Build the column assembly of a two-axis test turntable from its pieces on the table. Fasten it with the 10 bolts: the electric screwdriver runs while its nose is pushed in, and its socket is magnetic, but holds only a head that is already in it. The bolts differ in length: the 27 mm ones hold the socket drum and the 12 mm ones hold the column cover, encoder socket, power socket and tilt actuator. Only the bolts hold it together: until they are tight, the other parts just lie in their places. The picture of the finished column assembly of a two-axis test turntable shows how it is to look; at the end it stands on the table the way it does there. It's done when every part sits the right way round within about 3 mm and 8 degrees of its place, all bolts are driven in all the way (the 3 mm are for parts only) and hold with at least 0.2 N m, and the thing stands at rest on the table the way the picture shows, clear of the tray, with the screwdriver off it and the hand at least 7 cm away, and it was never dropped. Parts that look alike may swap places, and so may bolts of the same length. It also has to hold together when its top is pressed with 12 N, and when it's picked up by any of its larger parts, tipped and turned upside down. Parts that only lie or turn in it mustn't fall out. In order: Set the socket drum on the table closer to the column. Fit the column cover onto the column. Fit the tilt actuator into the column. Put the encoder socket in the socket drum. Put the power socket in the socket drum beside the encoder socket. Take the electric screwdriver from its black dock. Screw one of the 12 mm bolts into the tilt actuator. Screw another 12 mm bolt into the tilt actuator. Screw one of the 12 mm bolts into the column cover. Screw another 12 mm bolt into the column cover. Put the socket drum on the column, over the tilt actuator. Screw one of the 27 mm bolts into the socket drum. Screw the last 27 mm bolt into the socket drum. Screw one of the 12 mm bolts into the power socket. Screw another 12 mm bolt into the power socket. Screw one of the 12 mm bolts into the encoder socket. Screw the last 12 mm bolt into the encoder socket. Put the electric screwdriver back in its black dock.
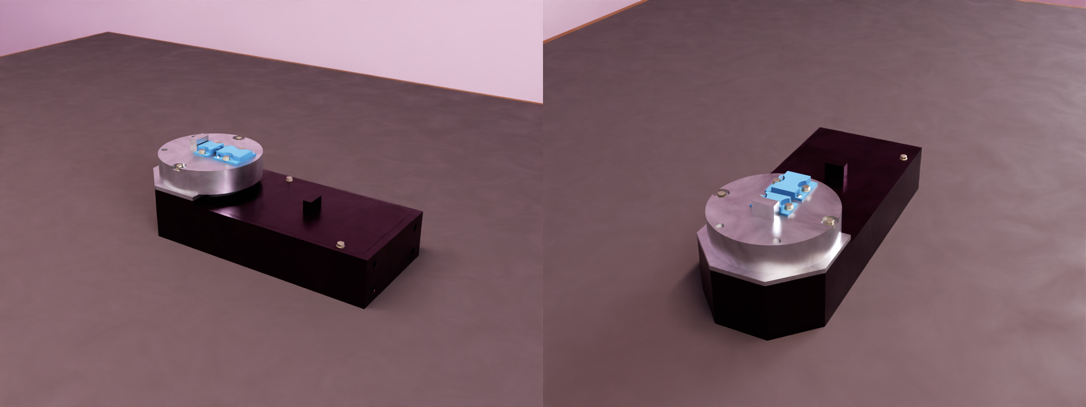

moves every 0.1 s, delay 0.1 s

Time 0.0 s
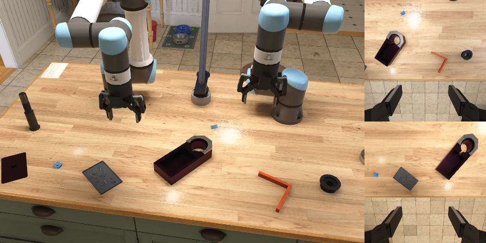C539 R451677468500600500599500484085 L560662469500600500599500484085

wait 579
L505503501500498500500
L511506503500495500493
L520511506500490500500
L530517508500486500492
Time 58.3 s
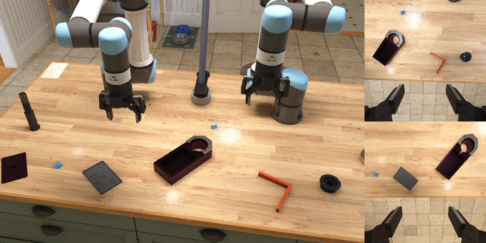C539 R451677468500600500599500484085 L563664470500600500599500489078

L537521507500483500500
L538522506500482500495
L539523508500481499500
L539522509499481499494
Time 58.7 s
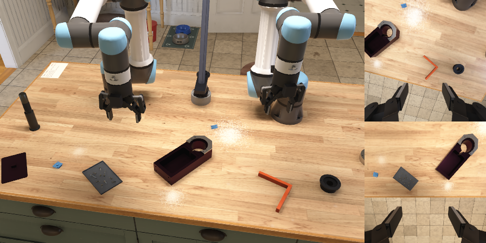C539 R451677468500600500599500484085 L579673473499600501599501516066

L539520509499482499500
L542520509500481499495
L542522507500481500500
L540523506500481500495
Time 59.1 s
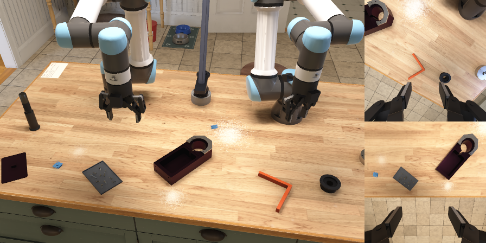C539 R451677468500600500599500484085 L597683477499600500590501543055

L540525507500481499500
L539525507500481499496
L539524508500481499500
L540524508500482499493
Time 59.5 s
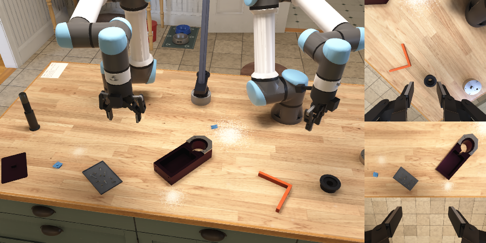C539 R451677468500600500599500484085 L615694480498600500573501568046

L541524508500482499500
L541524508500481499500
L541524507500481499500
L541523507500481499495
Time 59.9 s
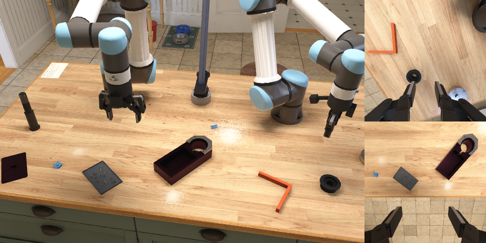C539 R451677468500600500599500484085 L633705484498600500551501586039

L541522507500481499500
L540521508500481499500
L540522508500481499500
L541523507500482499500
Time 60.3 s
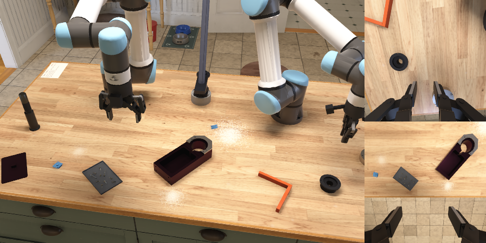C539 R451677468500600500599500484085 L651715487498600500524501597034

L540523507500482499500
L540522506500481499497
L540522506500481499500
L542524507501481499500
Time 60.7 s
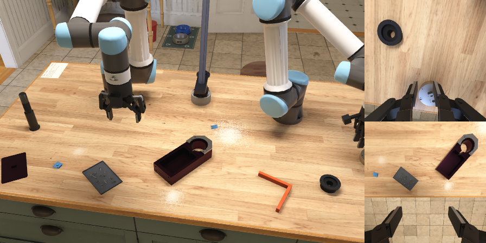C539 R451677468500600500599500484085 L669725490498600500495500600030

L539523508500483499500
L535522508500484499500
L526515505500488498500
L518509502500492498500
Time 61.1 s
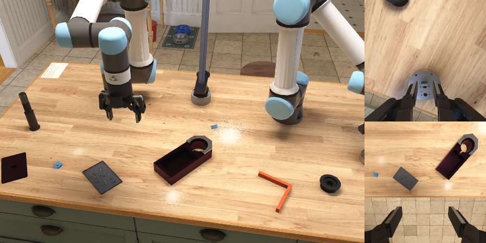C539 R451677468500600500599500484085 L685734494498600500470500595031

L509504500500496499500
hold
hold
hold
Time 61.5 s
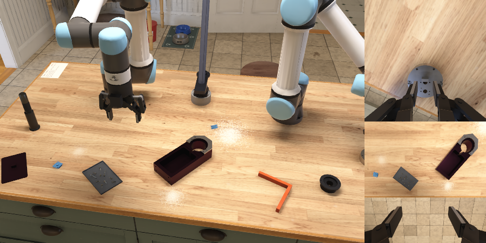C539 R451677468500600500599500484085 L688736494499600500465500594031

hold
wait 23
L500502500
L500507501
L501513502
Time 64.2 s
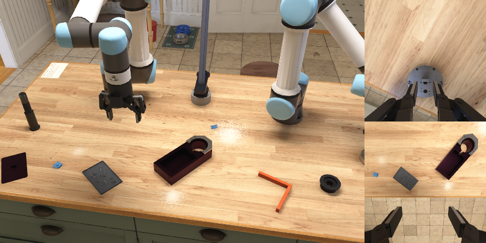C539 R451677468500600500599500484085 L688736494499600500465500594031

L501518502
L500517502
L499514501
L500509500
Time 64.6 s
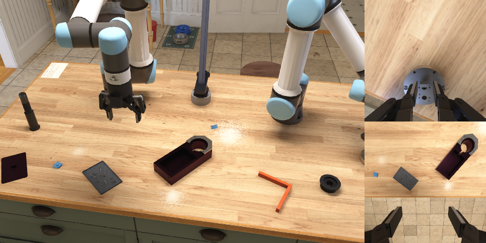C539 R451677468500600500599500484085 L688743495499600500465500594031

L500507499
L500505500
hold
L500500500
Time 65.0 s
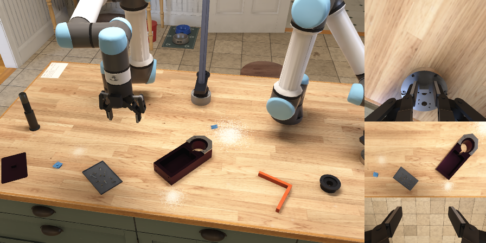C539 R451677468500600500599500484085 L688746495499600500465500594031

L499500500500500500469
hold
L500500500
hold
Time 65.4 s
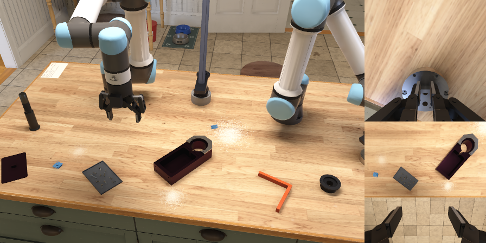C539 R451677468500600500599500484085 L688746495500600500465500594017

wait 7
R499501500 L500498500
R494504501500502500500 L500492500
R487507503500504500491 L498485499
R476512504500506500500 L490478499
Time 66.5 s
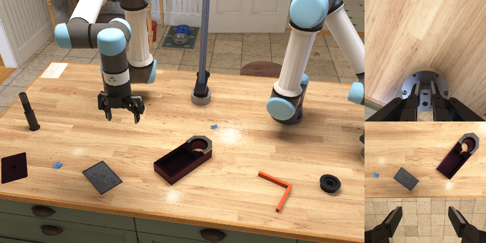C539 R449678469500600500598500482085 L688744495499600500465500594017

R467517505500508500492 L480478499
R461521507500509500500 L468486499
R460521507500509500493 L459496500
R458522508500510500500 L455497501
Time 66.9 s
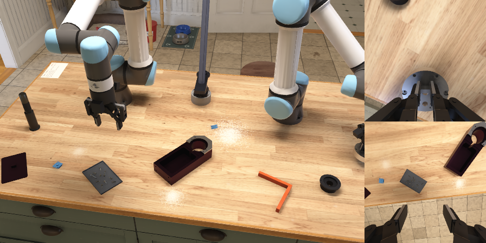C539 R434686471500600500595500470062 L677738494499600500465500594017

R458521509499510501493 L455497502
R458520508499510501500 L453499503
R458520506500509501494 L451501503
R458520507500509501500 L450501502
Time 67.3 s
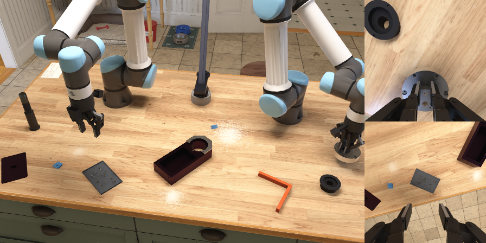C539 R416695475500600500590500456048 L656737495500600500465500594017

R459520507500510500495 L451500502
R459519506500510500500 L452498502
R458520506500510501495 L453497502
R458522506500510501500 L452498501
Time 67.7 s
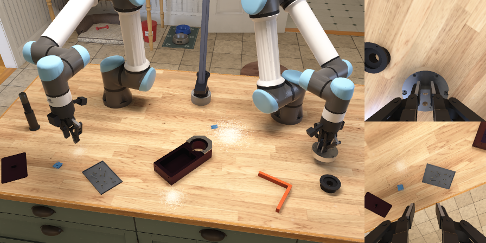C539 R397704477501600500582499443037 L634737496500600500465500594017

R459523507500510501493 L451499500
R458524508500510501500 L450499501
R458524507500510501500 L451499502
R460523507500510501500 L451499501
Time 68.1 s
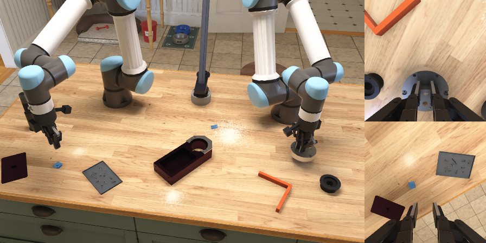C539 R379714481500600500572500431030 L613737497500600500465500594017

R461522507500510501496 L450499500
R461520507500509500500 L449500500
R460520507500509500500 L448500500
R458521507499510501500 L449501502
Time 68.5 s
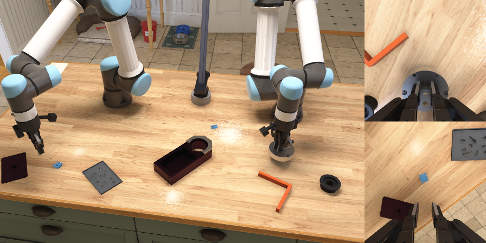C539 R361724484501600501561500421026 L591737497500600500465500594017

R458521506499510501496 L453501502
R457521506500510501500 L454500501
R457521506500510501500 L453500500
R461520507500509500500 L453501500
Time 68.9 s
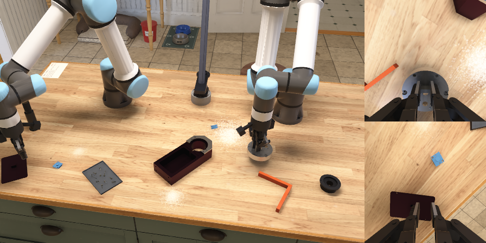C539 R342733486500600500548500412022 L570737498500600500465500594017

R467517507500508500500 L458504501
R476510505500505501500 L471511501
R485506503500503501500 L483517500
L493515499
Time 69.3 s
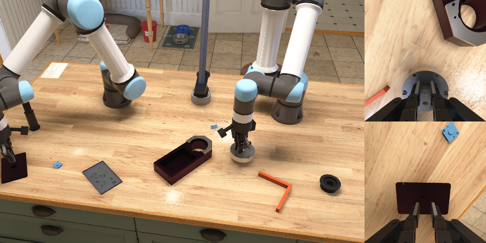C539 R329740489500600500539500408022 L554741499500600500465500594017

R499501500 L499512499
R500500500 L501508499
L501505500
R500500500 L501502500
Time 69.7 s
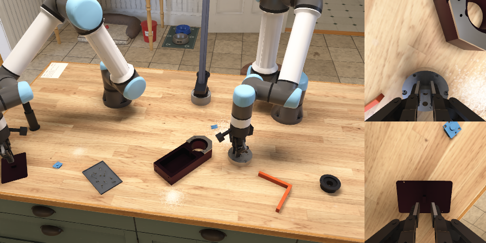C539 R328740489500600500538500408022 L553746499499600500465500594017

hold
hold
hold
hold
hold
hold
hold
hold
hold
hold
hold
hold
hold
hold
hold
hold
R500500500
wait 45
R500502500
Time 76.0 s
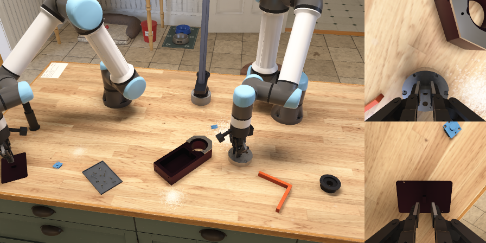C539 R328740489500600500538500408022 L553746499499600500465500594017

R499506500
R498512500
R498518500
R499520501
